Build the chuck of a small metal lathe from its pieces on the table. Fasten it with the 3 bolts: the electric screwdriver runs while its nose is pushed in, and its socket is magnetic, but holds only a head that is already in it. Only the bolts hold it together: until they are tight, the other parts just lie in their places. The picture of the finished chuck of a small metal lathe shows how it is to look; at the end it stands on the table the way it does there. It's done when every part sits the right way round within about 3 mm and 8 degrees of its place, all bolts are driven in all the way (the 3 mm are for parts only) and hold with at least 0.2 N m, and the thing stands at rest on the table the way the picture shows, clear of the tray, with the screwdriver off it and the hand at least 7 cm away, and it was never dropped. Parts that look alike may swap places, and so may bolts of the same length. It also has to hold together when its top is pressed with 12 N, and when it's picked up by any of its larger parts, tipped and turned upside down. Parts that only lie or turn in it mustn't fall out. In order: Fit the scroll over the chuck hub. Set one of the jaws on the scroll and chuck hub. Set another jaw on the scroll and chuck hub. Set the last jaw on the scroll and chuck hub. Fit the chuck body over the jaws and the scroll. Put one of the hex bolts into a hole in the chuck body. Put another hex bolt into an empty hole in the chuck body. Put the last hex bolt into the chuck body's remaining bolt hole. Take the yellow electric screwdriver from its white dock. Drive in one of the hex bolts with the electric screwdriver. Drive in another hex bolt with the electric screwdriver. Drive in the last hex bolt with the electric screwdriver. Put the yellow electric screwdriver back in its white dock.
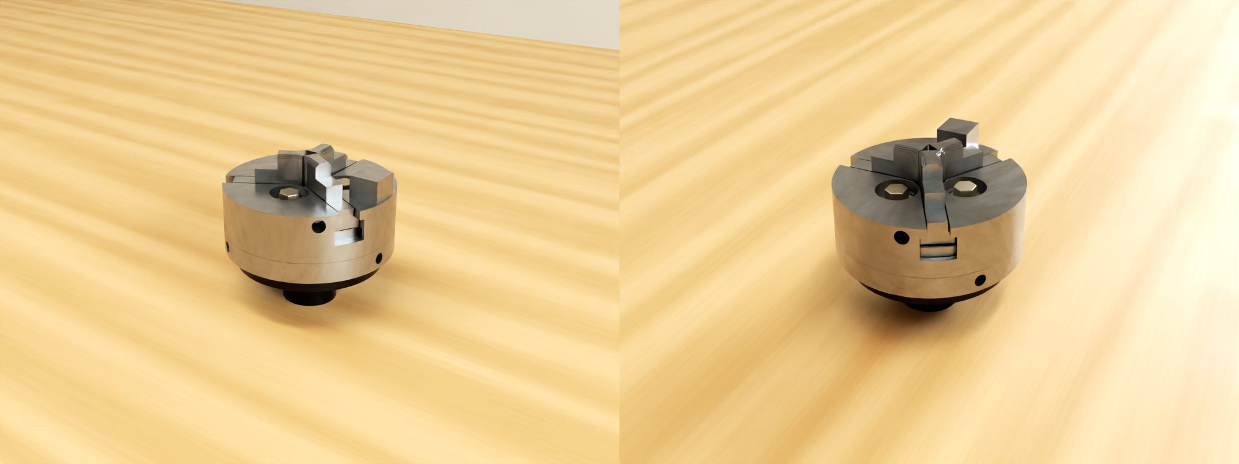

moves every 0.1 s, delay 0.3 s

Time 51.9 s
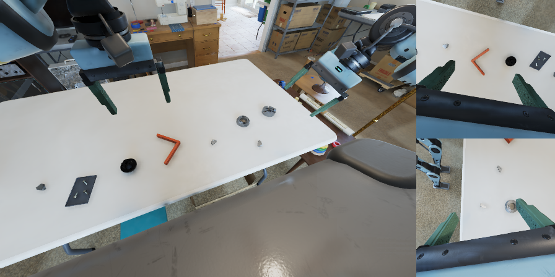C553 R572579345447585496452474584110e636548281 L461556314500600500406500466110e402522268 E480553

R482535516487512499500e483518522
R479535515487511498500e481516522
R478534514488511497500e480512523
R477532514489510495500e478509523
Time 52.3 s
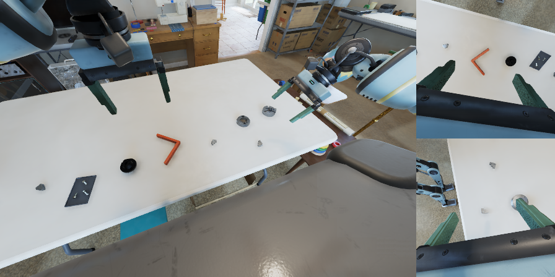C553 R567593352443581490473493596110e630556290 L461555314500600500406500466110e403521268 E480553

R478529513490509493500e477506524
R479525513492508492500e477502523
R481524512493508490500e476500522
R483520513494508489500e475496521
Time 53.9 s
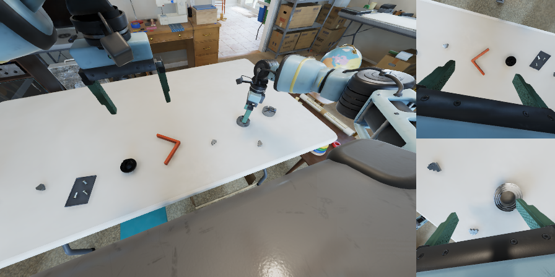C553 R545621379484598489530515594110e592550321 L461555314500600500406500466110e403521268 E480553

R503492512504504495500
R503494510503503496500e493492503
R503494508503502496500
R502496505502502497500
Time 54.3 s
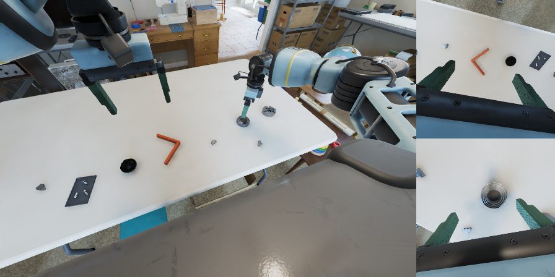C553 R547619385495600496537505593110e587546322 L461555314500600500406500466110e403522268 E480553

R501497503
hold
hold
hold
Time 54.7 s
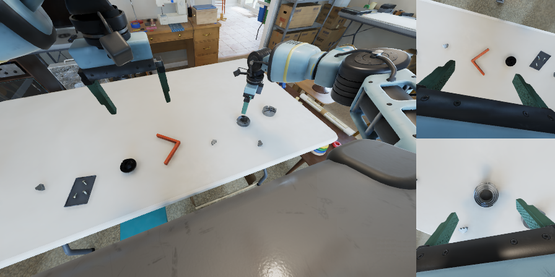C553 R548616388500600500541500591110e586543323 L461555314500600500406500466110e403521268 E480553

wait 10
R500501500
R500503499
R500507499
R500513500
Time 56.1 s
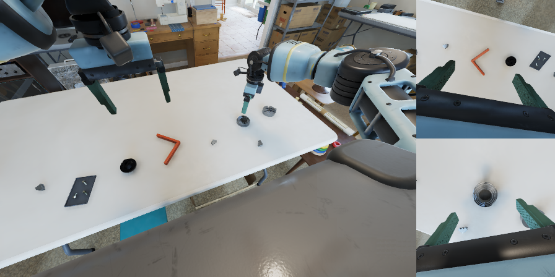C553 R548616388500600500541500591110e585543323 L461555314500600500406500466110e403521268 E480553

R500518501
R500520501
R500518501
R499513500
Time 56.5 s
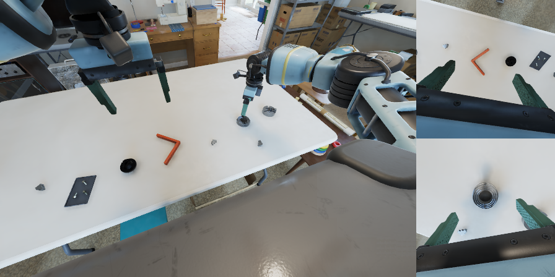C553 R548621388500600500541500591110e585546323 L461555314500600500406500466110e403521268 E480553

R500507500
R500503500
R500501500
hold
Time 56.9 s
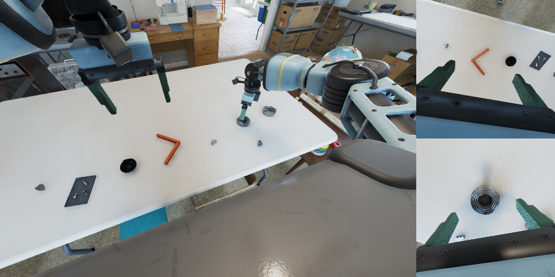C553 R548627388500600500541500591110e583549323 L461555314500600500406500466110e403521268 E480553

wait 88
R500501500500502500500
R500502499500506500496
R500504499500512500500
R501506499500519500492
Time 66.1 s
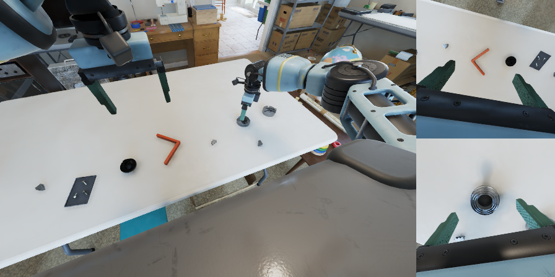C553 R548627388500600500541500591110e583549323 L461555314500600500406500466110e403521268 E480553

R501509498500526499500
R502512497500531499500e498501500
R502514497500528500500
R502514499500522500500
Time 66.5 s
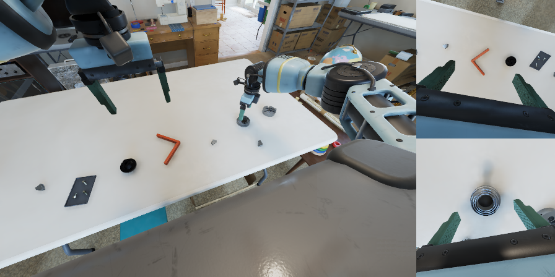C553 R548629387500600500561500580102e583550323 L461555314500600500406500466110e403521268 E480553

R501517498500515500500
R500517500501508500503
R500516500
R499515499500500500495
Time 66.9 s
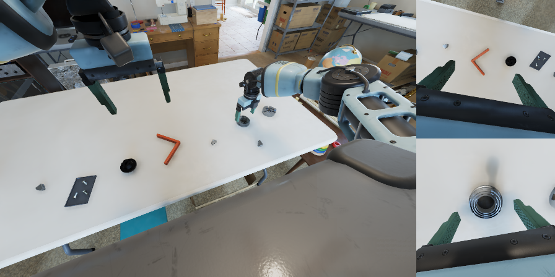C553 R549636386500600499586500551102e582553323 L461555314500600500406500466110e403521268 E480553

R500511499
R500507500
R500503501
hold
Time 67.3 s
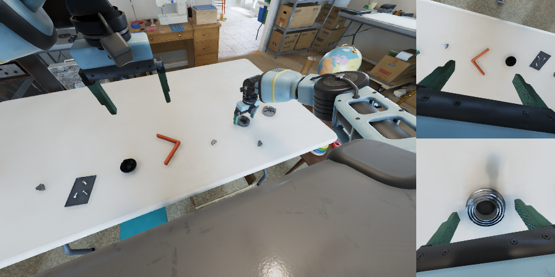C553 R549643386500600500588500547100e580556323 L461555314500600500406500466110e403521268 E480553

hold
hold
hold
hold
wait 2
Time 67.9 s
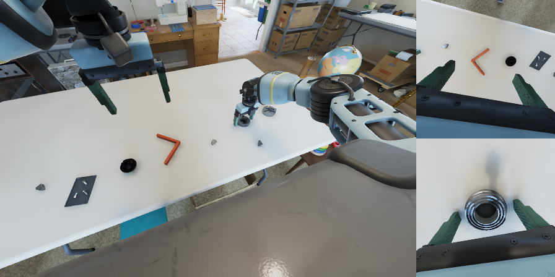C553 R549644386500600500588500547100e579557323 L461555314500600500406500466110e403521268 E480553

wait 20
R500500500500500500460
R500500500500500500460
R500500500500500500460
R500500500500500500460
R499500500500500500490
R499500500500500500490
R500500500500500500490
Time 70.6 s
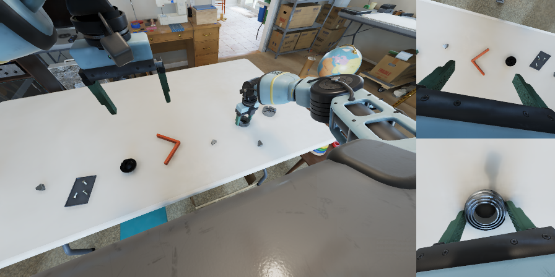C553 R549644386500600500588500547075e579557323 L461555314500600500406500466110e403521268 E480553

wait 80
R500496500
R499490499
R499478500
R499465500
R499459500
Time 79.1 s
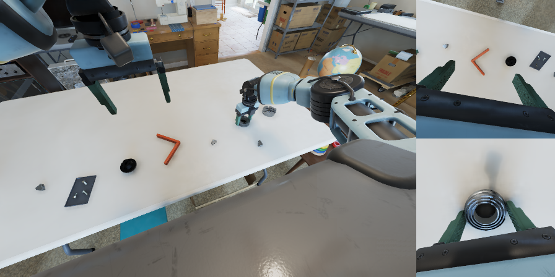C553 R549643386501600500588499547075e580556323 L461555314500600500406500466110e403521268 E480553

R499460500
R500469500
R500479500
R500489500
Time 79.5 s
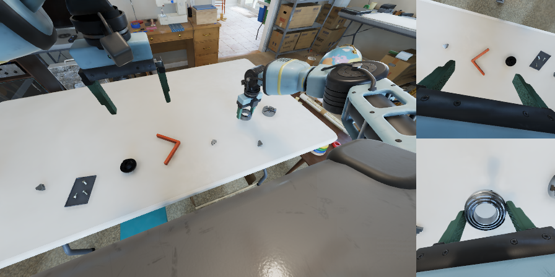C553 R548627386501600500588499547075e585547323 L461555314500600500406500466110e403521268 E480553

R500495500
hold
hold
hold
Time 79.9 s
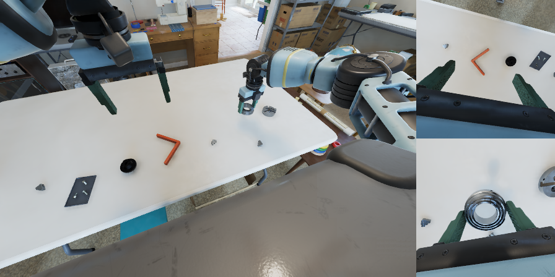C553 R549621386501600500588499547075e586544322 L461555314500600500406500466110e403521268 E480553

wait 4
B500504500
B500510500
B500516500
B500521500
B500525500
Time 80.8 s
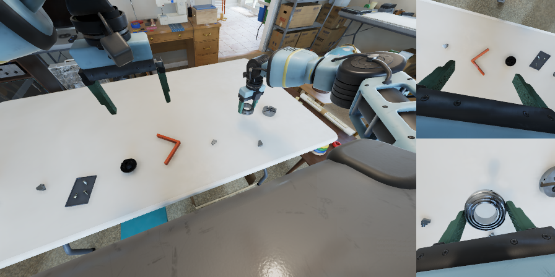C553 R548622386500600500588500547075e585545322 L461555314500600500406500466110e402521268 E480553

B500529499
B500532499
B500534500
B500536500
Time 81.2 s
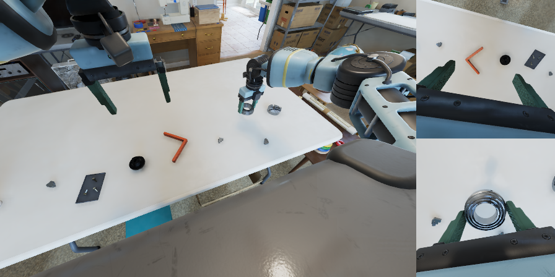C553 R548622386500600500588500547075e586545322 L461555314500600500406500466110e402521268 E480553

B500535499
B500534499
B500532500
B500529500
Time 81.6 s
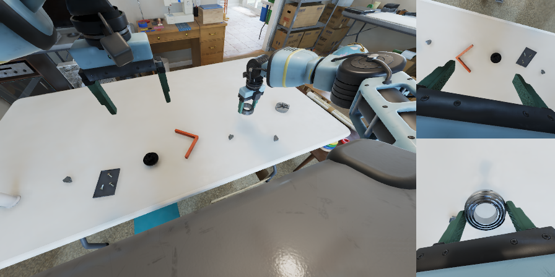C553 R549621386501600500588499547075e586545323 L461555314500600500406500466110e403521268 E480553

B500525500
B500520500
B500515500
B500509499
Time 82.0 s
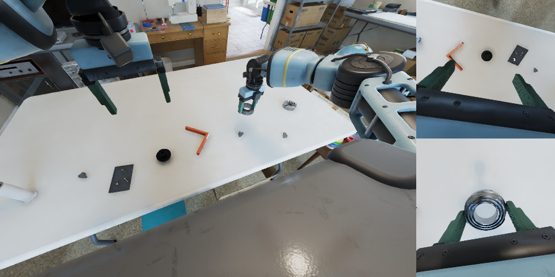C553 R549621386501600500588499547075e587545323 L461555314500600500406500466110e403521268 E480553

hold
hold
hold
hold
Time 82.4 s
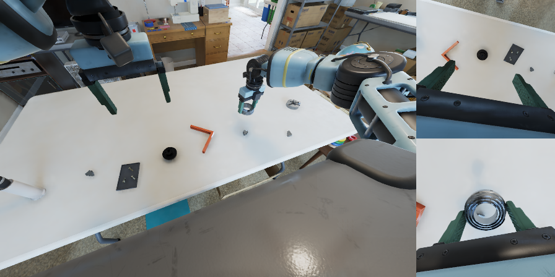C553 R549621386501600500588499547075e587545323 L461555314500600500406500466110e403521268 E480553

hold
hold
hold
hold
